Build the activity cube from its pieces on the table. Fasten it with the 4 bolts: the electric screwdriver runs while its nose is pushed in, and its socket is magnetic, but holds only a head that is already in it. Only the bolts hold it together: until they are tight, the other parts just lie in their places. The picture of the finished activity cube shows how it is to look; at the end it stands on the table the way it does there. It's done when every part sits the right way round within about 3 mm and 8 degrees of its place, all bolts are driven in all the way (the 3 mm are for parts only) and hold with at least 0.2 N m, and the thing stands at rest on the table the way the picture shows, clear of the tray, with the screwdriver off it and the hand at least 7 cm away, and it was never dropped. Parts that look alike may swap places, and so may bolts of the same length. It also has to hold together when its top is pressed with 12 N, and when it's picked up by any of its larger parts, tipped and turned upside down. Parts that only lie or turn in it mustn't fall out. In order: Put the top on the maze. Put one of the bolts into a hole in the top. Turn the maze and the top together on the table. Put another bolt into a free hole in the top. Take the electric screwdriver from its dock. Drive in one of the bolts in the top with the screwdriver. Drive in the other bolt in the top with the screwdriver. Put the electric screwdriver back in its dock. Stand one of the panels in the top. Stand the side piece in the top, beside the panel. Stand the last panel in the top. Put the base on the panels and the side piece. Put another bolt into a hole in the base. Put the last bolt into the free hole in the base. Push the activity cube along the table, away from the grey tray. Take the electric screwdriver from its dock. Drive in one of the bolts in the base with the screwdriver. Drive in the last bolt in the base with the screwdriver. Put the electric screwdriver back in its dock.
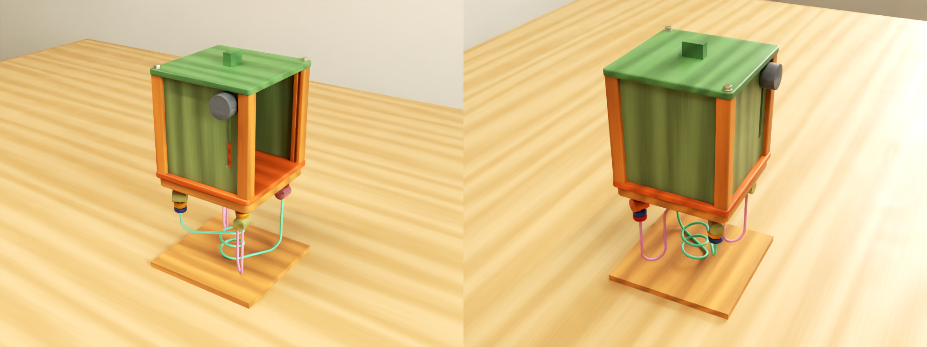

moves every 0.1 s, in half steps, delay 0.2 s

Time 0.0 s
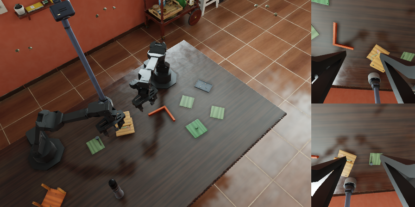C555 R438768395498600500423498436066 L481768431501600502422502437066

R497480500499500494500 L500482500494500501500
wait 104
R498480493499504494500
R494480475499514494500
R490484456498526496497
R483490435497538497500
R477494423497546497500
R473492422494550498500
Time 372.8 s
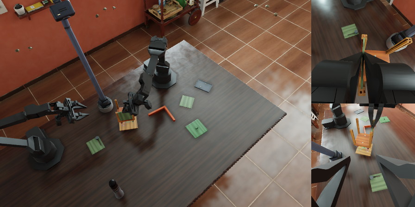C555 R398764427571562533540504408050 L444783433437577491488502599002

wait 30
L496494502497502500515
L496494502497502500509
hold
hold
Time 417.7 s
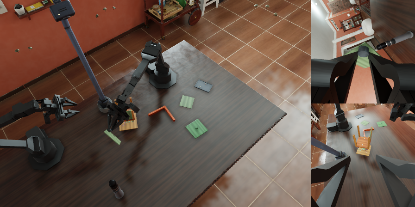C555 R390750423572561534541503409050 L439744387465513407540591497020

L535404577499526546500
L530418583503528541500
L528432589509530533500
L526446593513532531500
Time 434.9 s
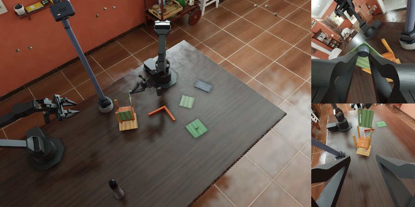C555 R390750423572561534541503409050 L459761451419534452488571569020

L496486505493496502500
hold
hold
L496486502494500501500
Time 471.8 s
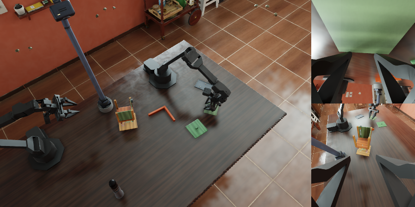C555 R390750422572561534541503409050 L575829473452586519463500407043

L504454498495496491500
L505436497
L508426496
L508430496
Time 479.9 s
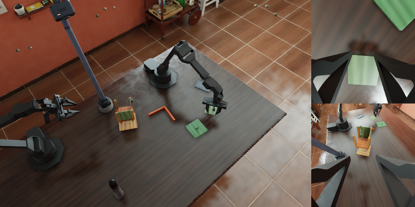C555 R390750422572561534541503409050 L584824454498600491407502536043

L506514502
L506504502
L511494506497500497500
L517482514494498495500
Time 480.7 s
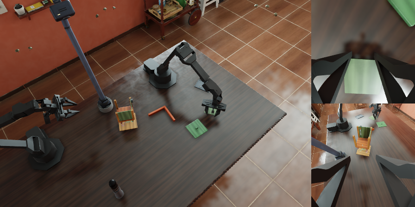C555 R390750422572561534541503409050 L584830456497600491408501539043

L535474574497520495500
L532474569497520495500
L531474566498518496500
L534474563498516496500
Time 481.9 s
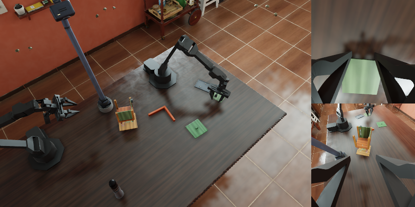C555 R390750422572561534541503409050 L597829487495600493421500562043

L552488557
L554488561
L555488562500496497500
L554488561501494496500
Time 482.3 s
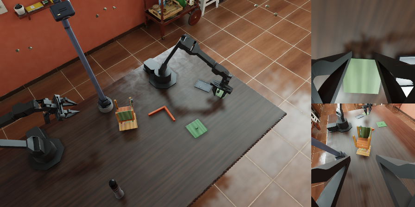C555 R390750422572561534541503409050 L603829495495600493422500563044

L554488561501492496500
L555488562499490494500
L557488564499488494500
L558488565499484494500
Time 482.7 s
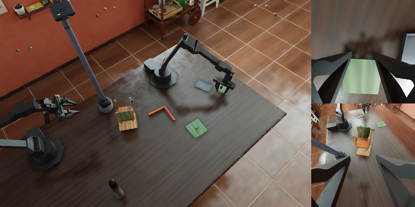C555 R390750422572561534541503409050 L609829504494600493420500560044

L557488566501482496500
L557486566501480496500
L556486568501476496500
L554486570501474496500
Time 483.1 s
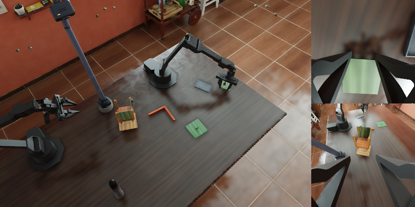C555 R390750422572561534541503409050 L616829511495600493416500555044

L549488560501474496500
L542488547499480494500
L535488533499484494500
hold
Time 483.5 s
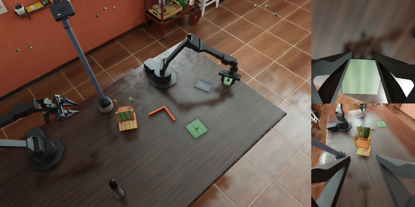C555 R390750422572561534541503409050 L622829520496600493410499544043

hold
hold
hold
hold
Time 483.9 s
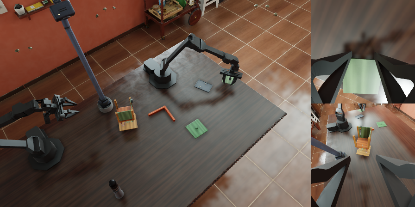C555 R390750422572561534541503409050 L624829521496600492409500541044

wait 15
L518486522501492496500
L522486536501486496500
L530486549501478496500
L534486563501474496500
L535486564501472496500
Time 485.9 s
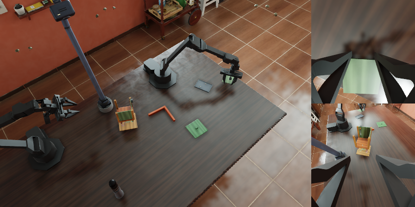C555 R390750422572561534541503409050 L624829523496600492408500538044

L532486562501472496500
L531488561502474494500
L529486557502476494500
L528486551502480494500
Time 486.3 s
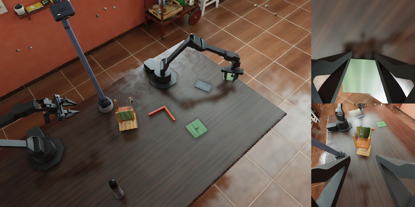C555 R390750422572561534541503409050 L628829530497600492403499526044

L525486548501482496500
L523486542501484496500
L519486531
L516478518501494493500
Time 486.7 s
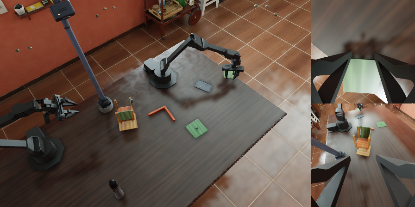C555 R390750422572561534541503409050 L630829535498600491401500516044

L516460505500498490500
L517440498502498488500
L517422495
L518408494500498487500
L518410494
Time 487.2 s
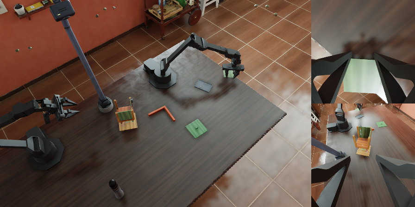C555 R390750422572561534541503409050 L630829536498600492401499514043

L517422495
hold
hold
hold
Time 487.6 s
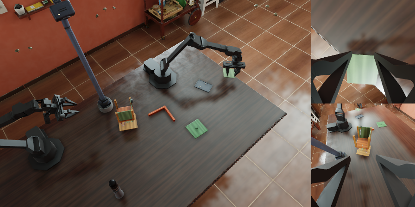C555 R390750422572561534541503409050 L631822536499600492401500514043

hold
hold
hold
hold
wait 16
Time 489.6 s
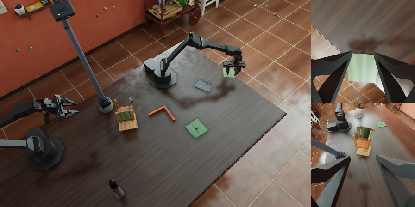C555 R390750422572561534541503409050 L631821536499600492401500514043

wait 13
L513462500498496490500
L510476510493486497500
L506486521487476500497
L506488531482466503507
L507490536477458507497
L508486532474456507500
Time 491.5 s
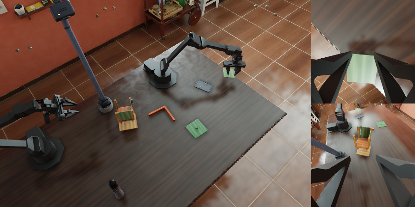C555 R390750422572561534541503409050 L631821536498599488400499508041

L508480525472456506495
L509478520472458506505
L512474517472458506497
L513474518472458506500
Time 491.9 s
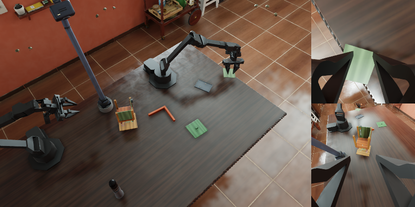C555 R390750422572561534541503409050 L630822541496597474401492485036

L514472521472458506500
L515472523471460507500
L512472523469460506496
L509476520468460508500
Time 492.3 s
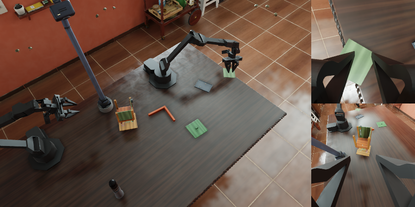C555 R390750422572561534541503409050 L631821543498591460408483465033

L508478519470458509500
L506480518468458511500
L506482518468460511500
L511482519468460508500
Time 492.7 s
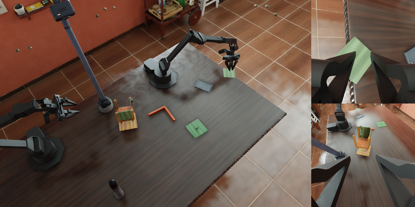C555 R390750422572561534541503409050 L631819546503584446419470450029

L512482520468460508497
L514482521470458509500
L514484521470458509500
L512484523470458509500
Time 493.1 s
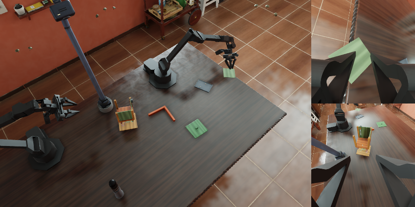C555 R390750422572561534541503409050 L632818549511574434433457440026

L511486522470458509500
L511486524470458509500
L511488524471458507500
L511488527472458509500
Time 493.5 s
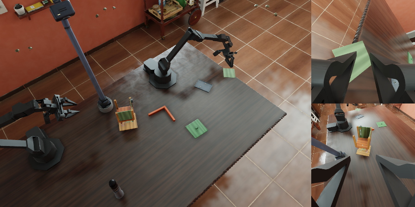C555 R390750422572561534541503409050 L633818551520565427448444435026

L512488530471458510500
L512486533471458510500
L511488534471458510500
L511492537471458510500
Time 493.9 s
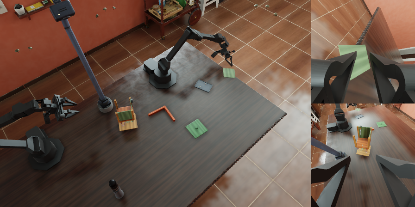C555 R390750422572561534541503409050 L635818555534554424469430436026

L511500534472462509500
L510518529478468505500
L508534522485476503500
L506538512
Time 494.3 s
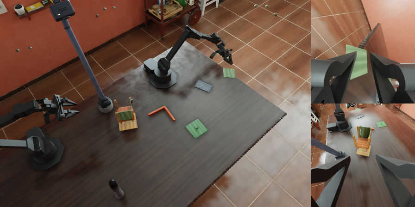C555 R390750422572561534541503409050 L636818560546547424485420442026

L505528507
L505512504
L505500504498498496500
hold
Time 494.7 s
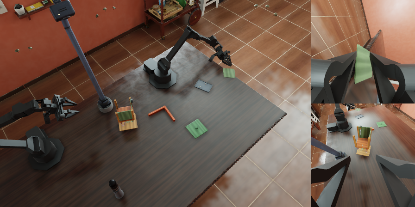C555 R390750422572561534541503409050 L636826562552543426493416446026

hold
hold
hold
hold
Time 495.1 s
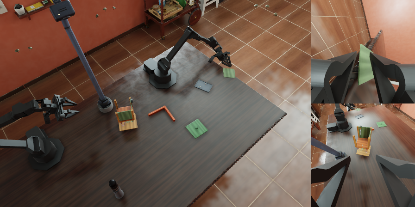C555 R390750422572561534541503409050 L636827561552543426493416447026

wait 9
L510484498
L520484488501502496500
L526486477
L532490469
L532492467499502494500
L530494473
L528494481
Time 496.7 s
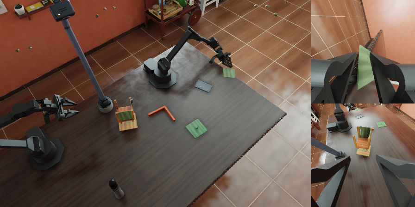C555 R390750422572561534541503409050 L638828558551543426492416446026

L526492490501498496500
L522488495
hold
L514484498
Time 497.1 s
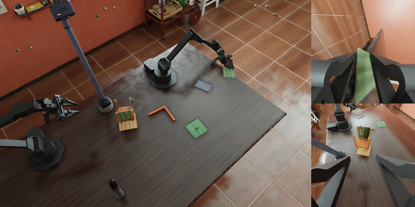C555 R390750422572561534541503409050 L641830555551542425492416447026

hold
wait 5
L511478499499500494503
L511462496501500493500
L509446495502500491493
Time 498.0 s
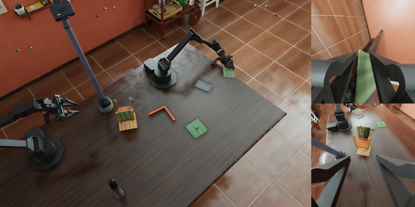C555 R390750422572561534541503409050 L641830555551543426493416447026

L508436493
L509426492502502491488
L508424491
L507426488503502493496
